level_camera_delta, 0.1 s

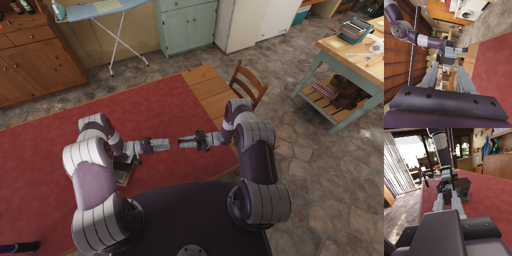R -51 743 385, -99 0 -13, -13 -1 99, 20. L -124 741 376, 99 0 13, 0 100 0, 45. Base. Camera 1757, 0 84 54, 100 0 0

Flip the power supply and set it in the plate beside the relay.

R500500500500500500480 L513499500500500500501 B500500500
